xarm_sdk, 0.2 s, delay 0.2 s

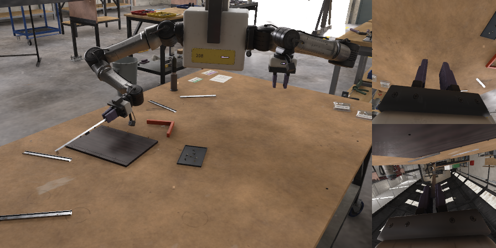R 472 -401 104, 83 -47 -30, 50 87 0, 10. L 430 290 292, 0 0 -100, 0 -100 0, 29. Base. Camera 1714 147 705, -89 -15 -43, -17 98 2
right.set_servo_cartesian([472.3, -401.0, 104.2, 179.4, 72.3, 149.7])
right.set_gripper_position(88)
left.set_servo_cartesian([429.7, 290.4, 292.0, -179.7, 0.0, 0.0])
left.set_gripper_position(261)
base.move(0.0, 0.0, 0.0)

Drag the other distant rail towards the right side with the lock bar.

right.set_servo_cartesian([529.2, -402.0, 114.5, 179.8, 72.6, 151.9])
right.set_gripper_position(0)
left.set_servo_cartesian([429.9, 290.5, 292.2, -179.8, 0.0, 0.0])
